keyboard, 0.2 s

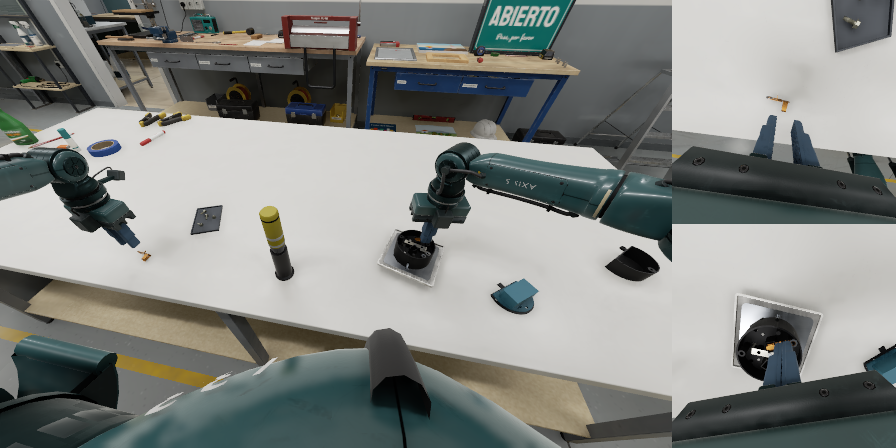R 223 444 394, -1 100 1, 100 1 -5, 0. L -507 444 383, -1 100 0, 96 1 -27, 22. Base. Camera 521, 0 71 70, 100 0 0

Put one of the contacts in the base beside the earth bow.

R> z7 L> f3
